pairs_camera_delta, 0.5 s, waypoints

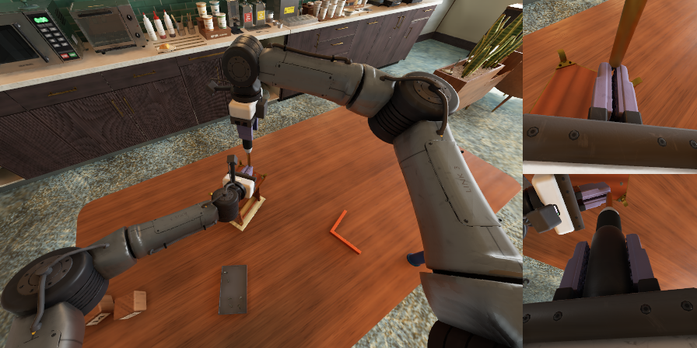R -36 -122 489, -1 59 81, 28 -78 56, 34. L -46 -9 626, 31 -55 78, 95 26 -19, 3. Base. Head -27 54. Camera 762, 0 -59 -81

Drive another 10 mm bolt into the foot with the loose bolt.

R: position x=+0 y=+4 z=+5 rotation rx=-0.1 ry=-0.1 rz=+0.0 grip=-34 | L: position x=+2 y=-3 z=+3 rotation rx=+14.4 ry=+4.0 rz=-2.8 grip=+3 | base forward=+0 left=+0 turn_left=+0.0 | head pan=-0.1 tilt=+0.0
